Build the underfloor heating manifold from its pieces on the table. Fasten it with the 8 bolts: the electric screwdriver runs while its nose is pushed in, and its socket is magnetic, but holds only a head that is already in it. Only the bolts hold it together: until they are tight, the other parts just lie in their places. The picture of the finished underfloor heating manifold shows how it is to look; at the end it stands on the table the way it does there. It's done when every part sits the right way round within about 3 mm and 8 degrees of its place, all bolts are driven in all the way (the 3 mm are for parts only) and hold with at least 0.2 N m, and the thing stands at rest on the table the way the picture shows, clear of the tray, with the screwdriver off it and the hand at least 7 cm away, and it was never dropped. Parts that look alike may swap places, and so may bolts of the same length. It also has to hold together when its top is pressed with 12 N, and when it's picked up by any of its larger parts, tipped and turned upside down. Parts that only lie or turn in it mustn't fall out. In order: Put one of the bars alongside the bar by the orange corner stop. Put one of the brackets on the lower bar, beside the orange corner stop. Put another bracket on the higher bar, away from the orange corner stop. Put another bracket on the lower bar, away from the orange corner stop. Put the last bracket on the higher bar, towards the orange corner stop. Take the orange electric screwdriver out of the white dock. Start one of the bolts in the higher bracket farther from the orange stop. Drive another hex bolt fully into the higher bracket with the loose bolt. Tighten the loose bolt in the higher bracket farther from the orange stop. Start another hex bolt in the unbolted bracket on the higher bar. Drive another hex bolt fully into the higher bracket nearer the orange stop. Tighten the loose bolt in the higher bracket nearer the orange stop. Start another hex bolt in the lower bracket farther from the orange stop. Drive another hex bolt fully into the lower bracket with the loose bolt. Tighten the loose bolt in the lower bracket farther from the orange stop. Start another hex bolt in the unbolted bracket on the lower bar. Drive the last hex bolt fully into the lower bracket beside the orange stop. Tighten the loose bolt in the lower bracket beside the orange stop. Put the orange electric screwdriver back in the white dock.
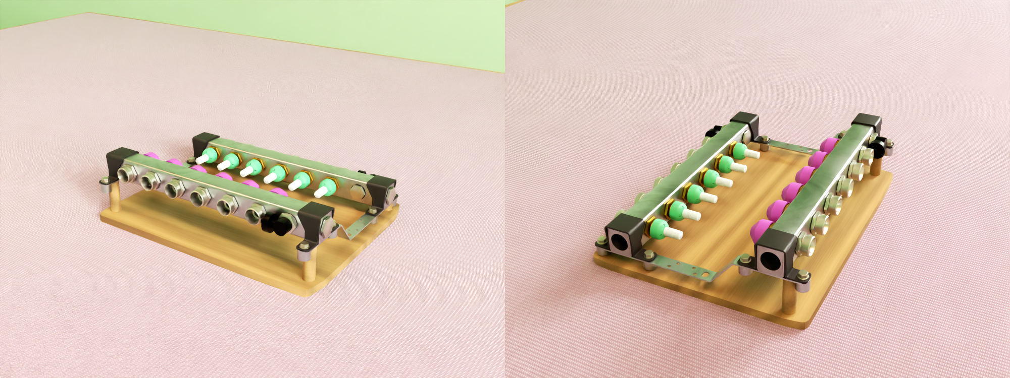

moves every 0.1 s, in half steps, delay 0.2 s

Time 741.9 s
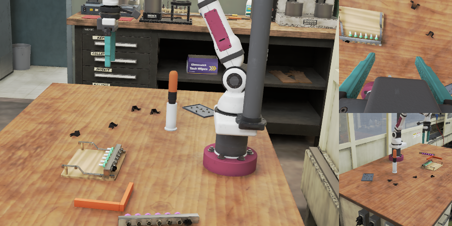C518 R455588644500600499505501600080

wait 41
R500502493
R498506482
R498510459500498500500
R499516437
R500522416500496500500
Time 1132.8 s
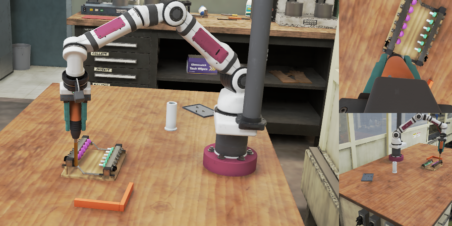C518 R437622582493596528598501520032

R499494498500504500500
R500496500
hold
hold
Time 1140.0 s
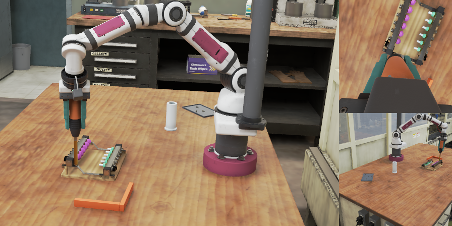C518 R437620582495596528598500518032

R495466515
R491464536
R489470558500502500500
R484480580
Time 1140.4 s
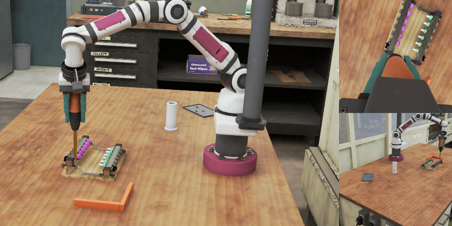C518 R436614585494596527598501518032

R482486598502504499500
R484492608
R487494613503504501500
R493494615501504502500
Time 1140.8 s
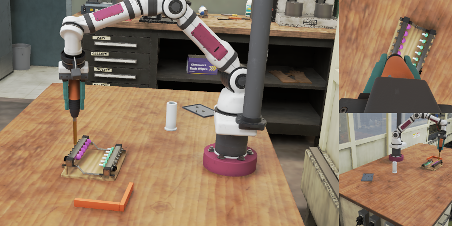C518 R433612604496596527599500516032

R499494613
R503498613502504499500
R508500612
R514500611503504501500
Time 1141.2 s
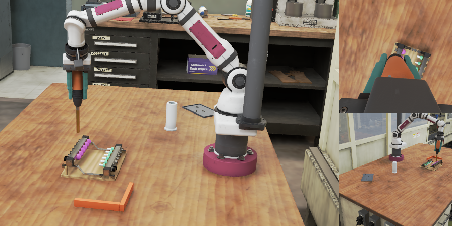C518 R432611627496596527599500514032

R520498610
R526498608503504501500
R529500609502504499500
R535502607502504499500
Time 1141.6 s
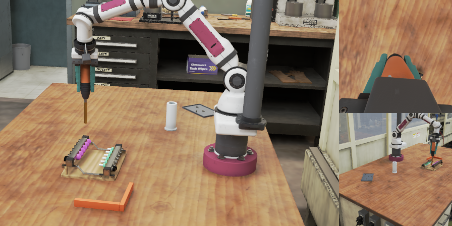C518 R436611650496596528599501511032

R541504606
R548504605502504499500
R551504602502504499500
R553504599502504499500
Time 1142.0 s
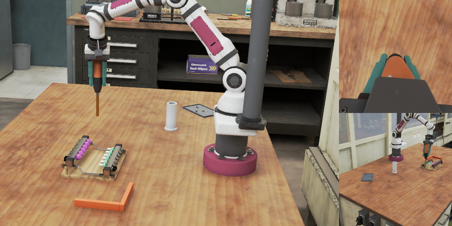C518 R444612672497596528600501509032

R557504597
R564504592502504499500
R568504588
R574504586502504499500
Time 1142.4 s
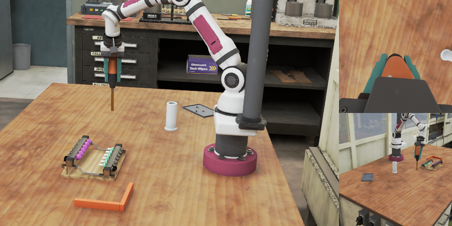C518 R456614692498596528600501507032

R576506585502504499500
R581506582500504500500
R586508579502504499500
R590508574502504499500
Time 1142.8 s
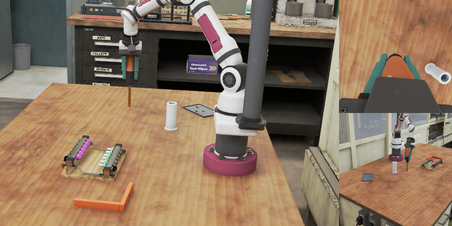C518 R471615709498596527600501504032

R592508570502504499500
R594508565
R596508561502504499500
R597508555502504499500
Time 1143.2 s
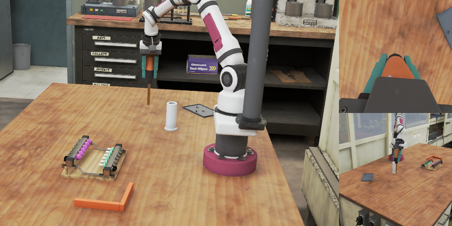C518 R490617724498596528600501502032

R600510552502504499500
R603512545
R605514541501504497500
R606514536
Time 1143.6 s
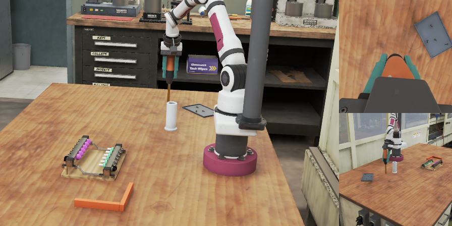C518 R510620735499596528600502500032

R609512532502504499500
R610512526500504500500
R608514523499504498500
R598514518501504497500
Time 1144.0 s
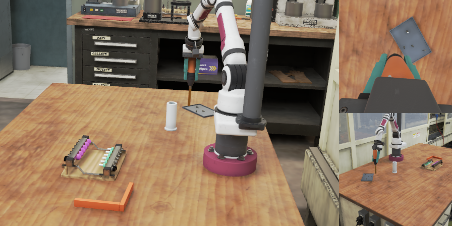C518 R532622741499596528600502497032

R584514512
R560510506
R535506504
R515502502
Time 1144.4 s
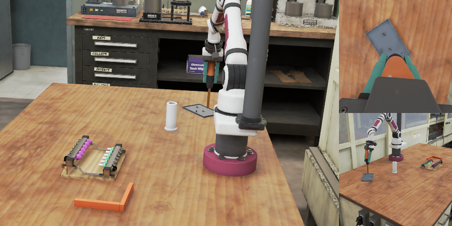C518 R549625744500596529600501496032

R504500500500502500500
hold
hold
hold
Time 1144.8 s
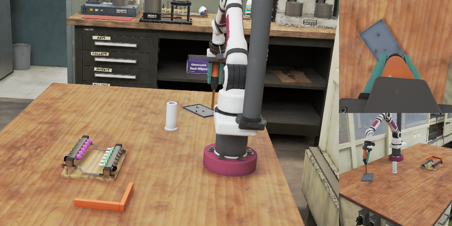C518 R551626744501596529600501495032

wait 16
R503498501
R506500501
R511504503
R515508502
R515508502
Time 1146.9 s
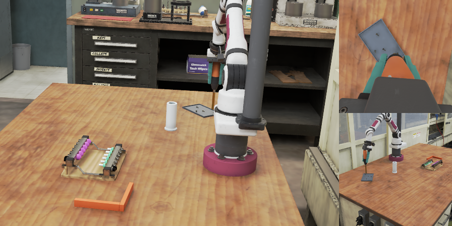C518 R552626744501596528600501495032

R510510501
R503510501
R497508502500502500500
R490502506500506500500
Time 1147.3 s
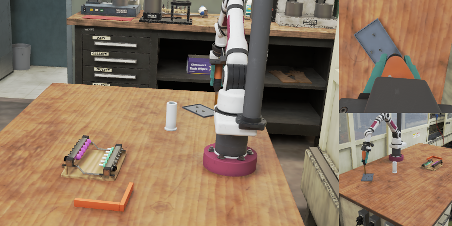C518 R555629745501596528600501495032

R485500509500514500500
R478500514500520500500
R472500515500524500500
R468502517500526500500
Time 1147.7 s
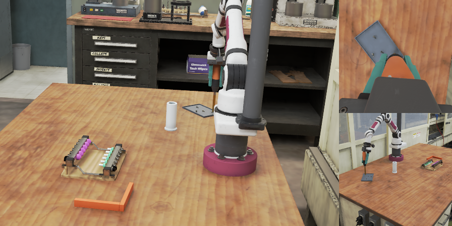C518 R552629747503596528599501486032

R468502520501526502500
R467502518501526502500
R467502515503526501500
R468502513503526501500
